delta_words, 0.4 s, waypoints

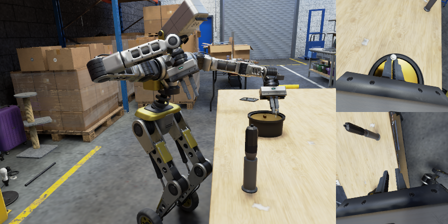R 81 209 918, 32 91 -28, -92 37 16, 19. L 473 351 1102, -8 76 -65, -99 0 12, 5. Base. Camera 467, -2 28 96, 100 6 0

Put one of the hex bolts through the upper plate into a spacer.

R right 0 L down 8 away 1 tipaway 0 open 1 B500500500
